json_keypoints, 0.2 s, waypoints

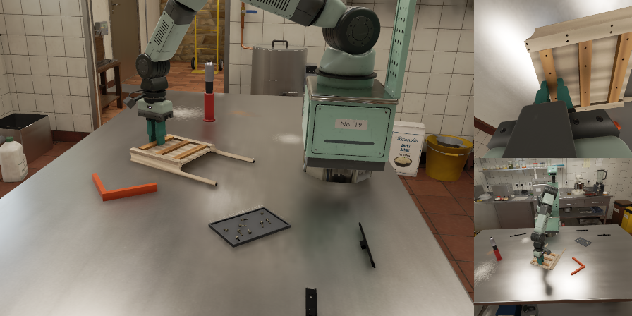R 532 -39 42, -1 -1 -100, -90 43 0, 19. Camera 167 1158 469, 9 -93 -36, -99 -11 3
{"arm": {"points": [532.9, -38.0, 162.3, 549.6, -47.1, 42.3, 514.7, -30.4, 42.4]}}

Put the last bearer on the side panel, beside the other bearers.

{"arm": {"points": [532.2, -38.1, 159.1, 540.6, -42.3, 39.1, 522.6, -33.7, 39.2]}}
